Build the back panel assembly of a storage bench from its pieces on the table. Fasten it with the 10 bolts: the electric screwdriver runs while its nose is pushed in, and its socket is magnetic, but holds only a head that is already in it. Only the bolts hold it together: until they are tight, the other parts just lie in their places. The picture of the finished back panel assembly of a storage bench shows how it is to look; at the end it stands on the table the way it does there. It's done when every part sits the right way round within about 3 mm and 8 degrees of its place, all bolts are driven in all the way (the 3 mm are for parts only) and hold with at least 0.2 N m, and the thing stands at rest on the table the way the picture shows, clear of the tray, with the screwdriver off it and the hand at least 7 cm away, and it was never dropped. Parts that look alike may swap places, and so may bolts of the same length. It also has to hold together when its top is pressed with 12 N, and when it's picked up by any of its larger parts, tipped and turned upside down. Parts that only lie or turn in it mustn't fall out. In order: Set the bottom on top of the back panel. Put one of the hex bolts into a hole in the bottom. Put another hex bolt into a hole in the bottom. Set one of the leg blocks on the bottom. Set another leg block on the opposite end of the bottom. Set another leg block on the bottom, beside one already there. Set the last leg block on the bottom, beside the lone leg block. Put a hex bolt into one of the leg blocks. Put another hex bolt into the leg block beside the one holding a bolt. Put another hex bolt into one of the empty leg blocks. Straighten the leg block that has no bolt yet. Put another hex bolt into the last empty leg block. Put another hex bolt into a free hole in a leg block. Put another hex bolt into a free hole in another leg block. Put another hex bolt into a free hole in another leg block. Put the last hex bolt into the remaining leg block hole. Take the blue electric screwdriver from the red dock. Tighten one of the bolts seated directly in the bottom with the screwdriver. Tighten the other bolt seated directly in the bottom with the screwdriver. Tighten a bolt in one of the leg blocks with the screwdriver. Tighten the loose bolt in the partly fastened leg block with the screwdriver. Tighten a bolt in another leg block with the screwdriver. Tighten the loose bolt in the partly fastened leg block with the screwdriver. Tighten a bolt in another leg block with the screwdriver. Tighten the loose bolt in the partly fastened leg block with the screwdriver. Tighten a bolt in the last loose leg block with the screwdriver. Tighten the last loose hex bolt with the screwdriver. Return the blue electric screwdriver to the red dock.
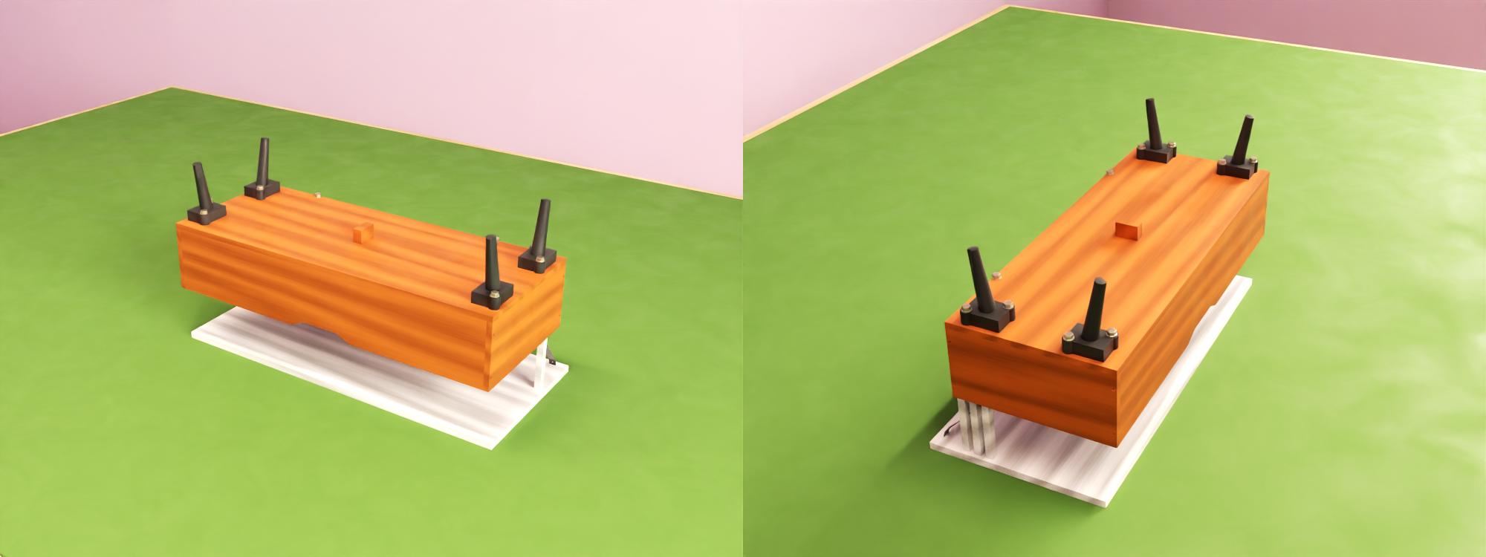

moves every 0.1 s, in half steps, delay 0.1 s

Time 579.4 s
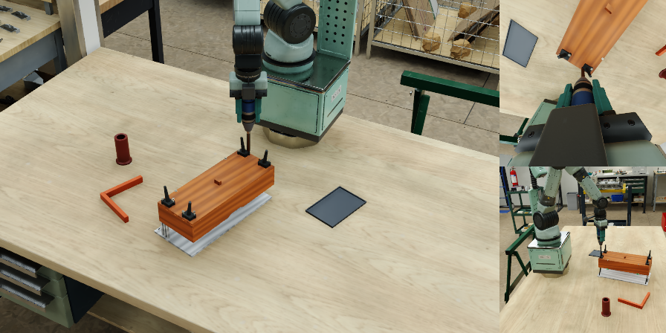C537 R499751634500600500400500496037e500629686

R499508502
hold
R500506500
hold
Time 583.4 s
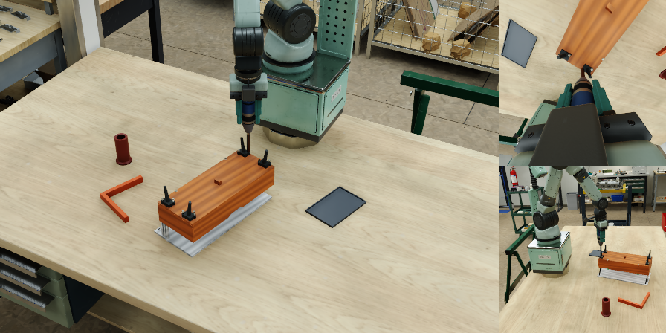C537 R499752634500600500400500496037e499630685

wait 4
R500502500500500500500
R502496499501500502500
R506496493506500508500
R512498489511500514500
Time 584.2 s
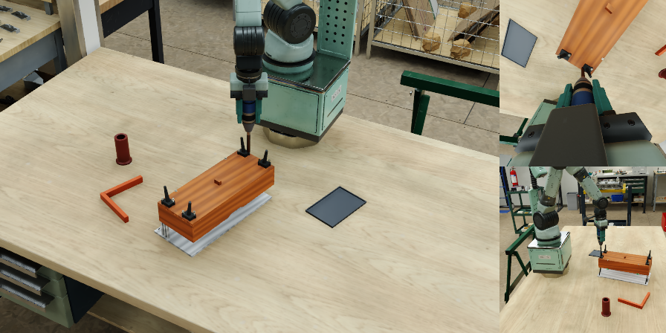C537 R500751634499600501400499496037e500629685

R519502485515500519500
R524504482518500524500
R527506481519500527500
R525508480519500527500
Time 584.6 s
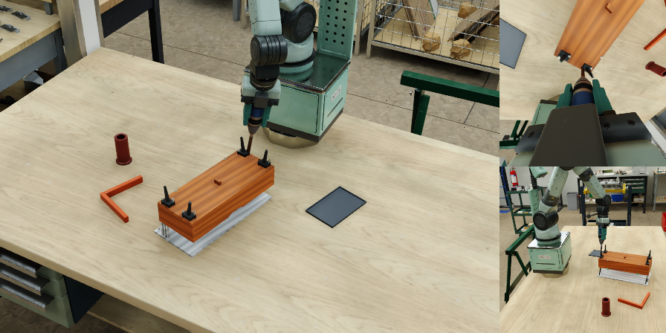C537 R504751631483598514402483495037e504631676

R525508480518500524500
R522506482517500522500
R519502487510498516500
R513496491504498507500e503510482
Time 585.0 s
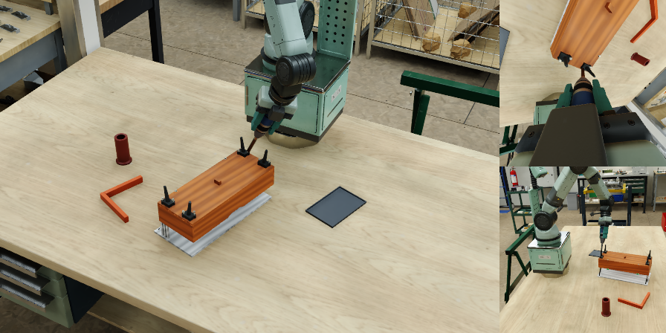C537 R509753627465590527406467491037e508638661

R507486496
R507478496
R506474495499502498500
R501472496494502492500
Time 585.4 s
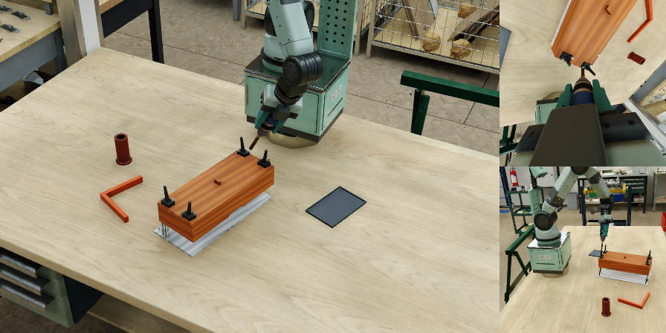C537 R510750626464589528407465490037e509638660

R495474494488502484500
R493480489483502480500
R491486489480502475500
R490488491481500473500
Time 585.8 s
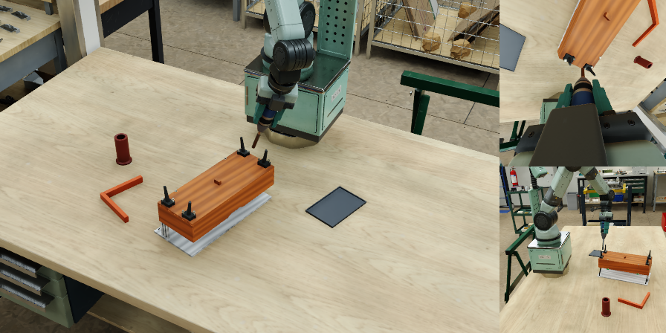C537 R510745624475595519403476495037e508634668

R487486494481498473500
R487486496480498475500
R490488497483498478500
R492490500486498483500
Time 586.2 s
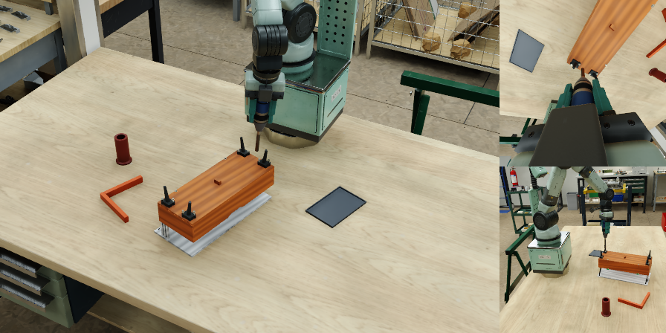C537 R507743623494600505400494496037e505630679

R494492500493500489500
hold
hold
hold
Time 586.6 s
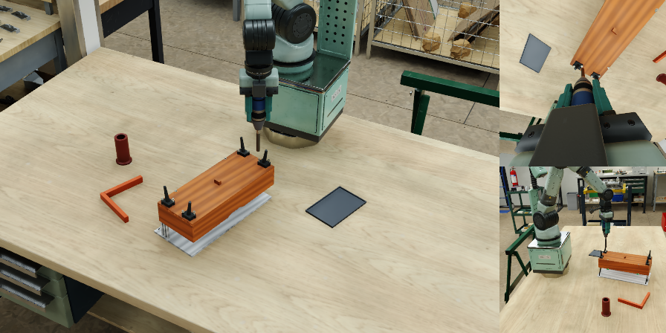C537 R506742623500600500400500496037e503629684

hold
hold
hold
hold
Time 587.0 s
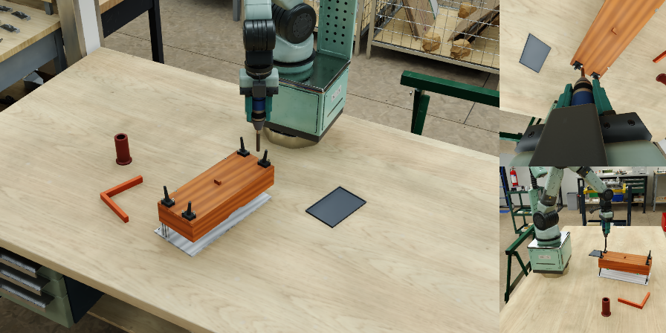C537 R506742623500600500400500496037e503629683

hold
hold
hold
hold
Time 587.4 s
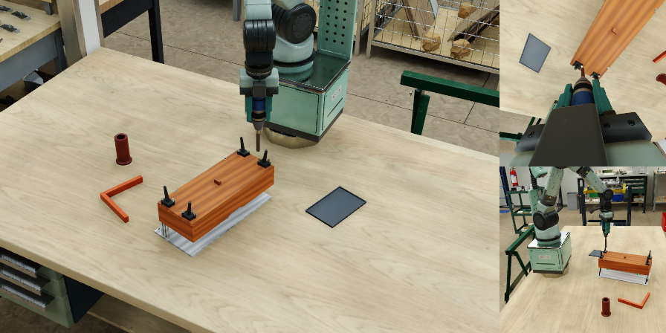C537 R506742623500600500400500496037e503629683

hold
hold
hold
hold
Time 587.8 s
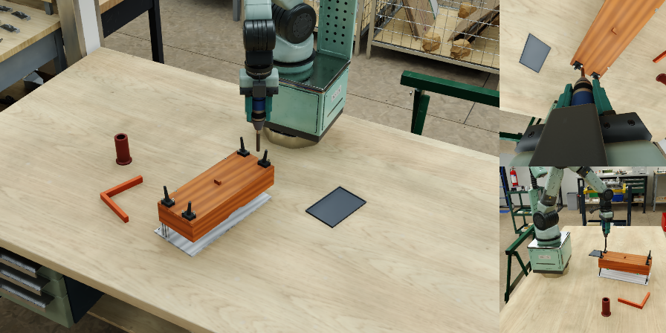C537 R506742623500600500400500496037e503629683

hold
hold
R502502501
R502506501
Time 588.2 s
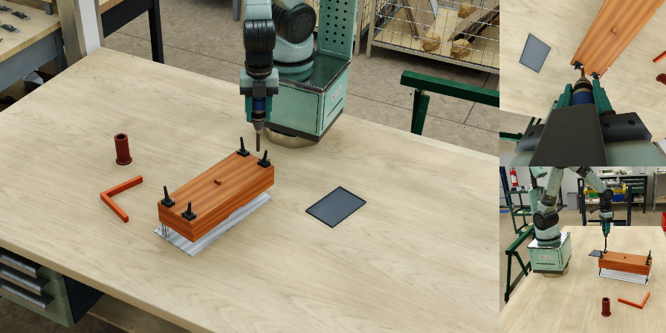C537 R506742623500600500400500496037e503629683

R502508501
R502508499
R502508499
R502508501
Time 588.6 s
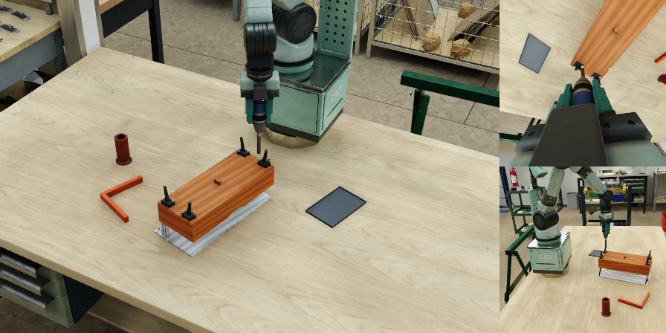C537 R506744623500600500400500496037e503629682

R502506501
R502506499
R502508499
R500508500
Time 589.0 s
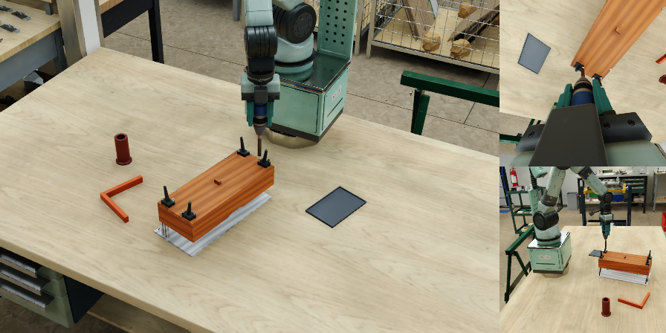C537 R507746623500600500400500496037e502630681

R499508502
R499508502
R500508500
R502506501
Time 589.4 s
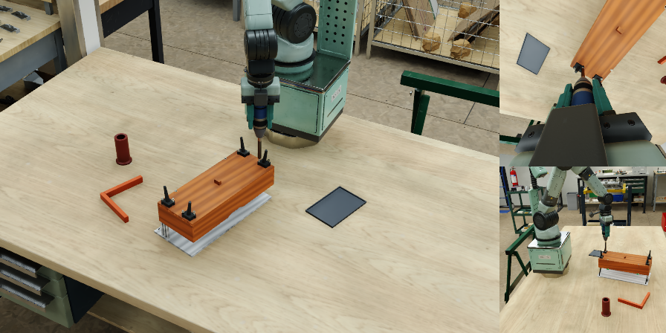C537 R507748623500600500400500496037e501631679

R501504502
R501506502
R500506500
R500508500
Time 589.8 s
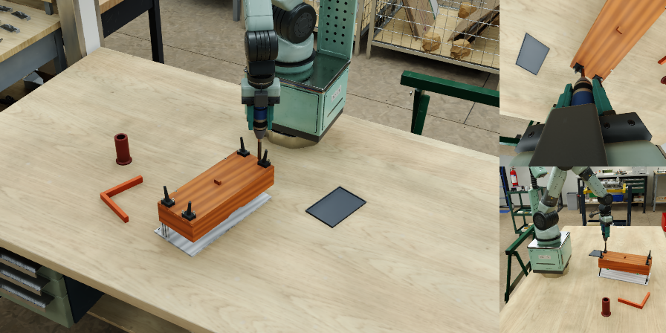C537 R507749623500600500400500496037e501631679

R500508500
R501510502
hold
R501508502
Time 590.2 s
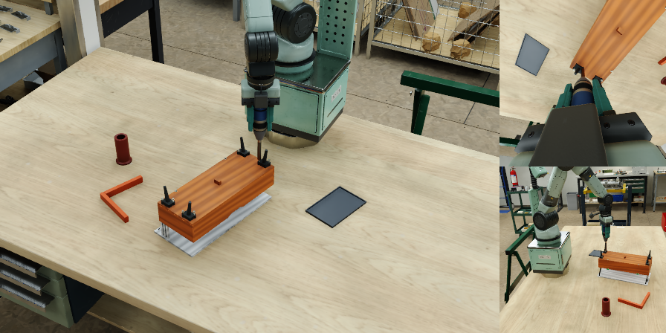C537 R507750623499600500400499496037e501631678

hold
R498508499
hold
hold
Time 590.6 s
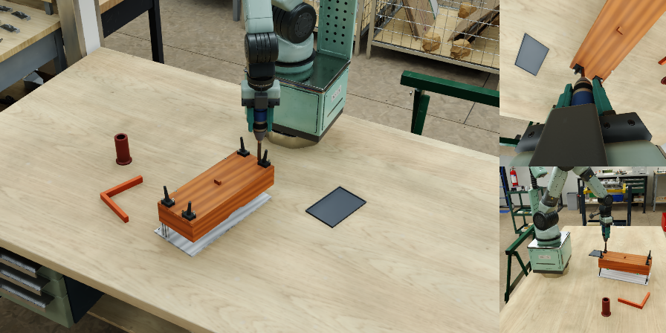C537 R507750623499600500400499496037e501632678

hold
R501506502
hold
R499506502
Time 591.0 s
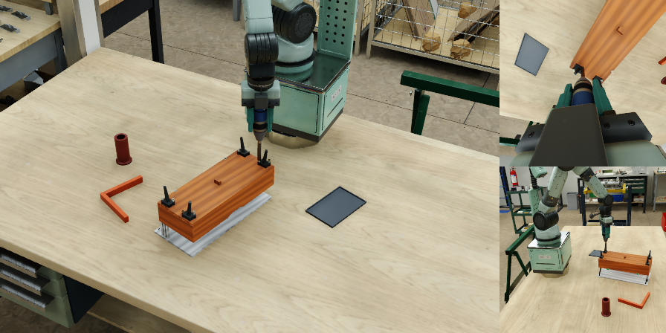C537 R507750623499600500400499496037e501632678

R500506500
hold
hold
R499508502
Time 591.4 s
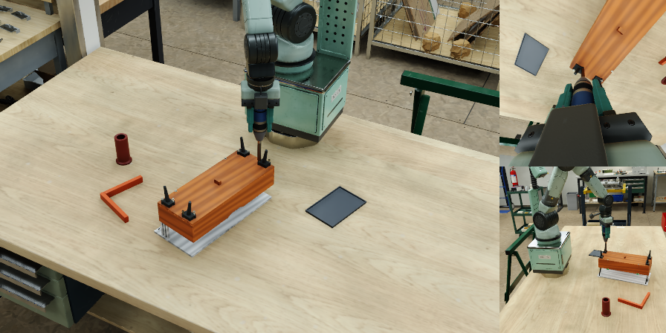C537 R507750623500600500400500496037e501632678

hold
hold
R501506502
hold
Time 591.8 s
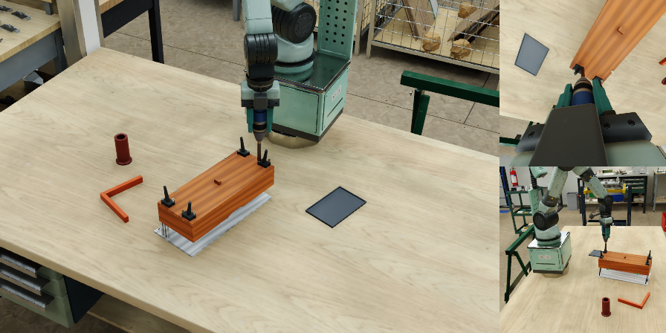C537 R507751623500600500400500496037e500632677

R501508502
hold
hold
hold
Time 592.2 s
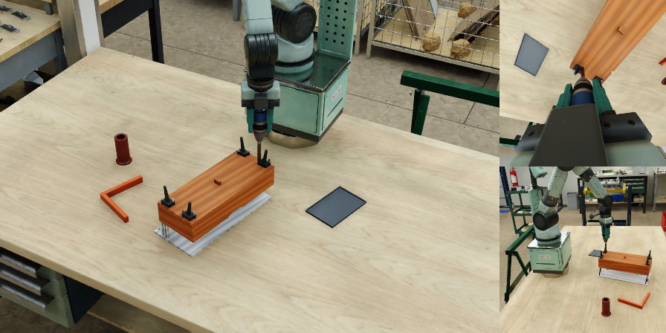C537 R507751623500600500400500496037e501632677

R502508501
hold
R500508500
hold
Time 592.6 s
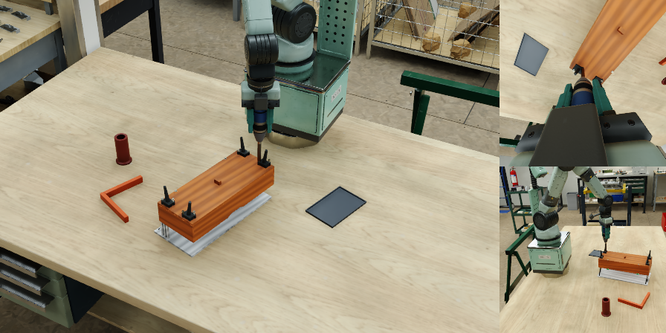C537 R507751623499600500400499496037e501632677

hold
R501508502
hold
hold
